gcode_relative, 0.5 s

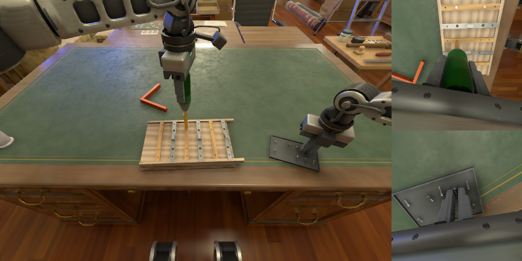R 408 -361 17, 0 1 -100, -43 -90 0, 8. L 477 33 189, -1 -1 -100, -98 21 1, 38. Base. Head 0 50. Camera 117 0 461, 64 0 -77, 0 -100 0

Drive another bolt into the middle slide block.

T1 G91 G1 X0.6 Y0.3 Z-1.7 A0.0 B0.0 C0.0 S0.0
T2 G91 G1 X-1.8 Y-0.5 Z-1.8 A0.0 B0.0 C0.0 S0.0
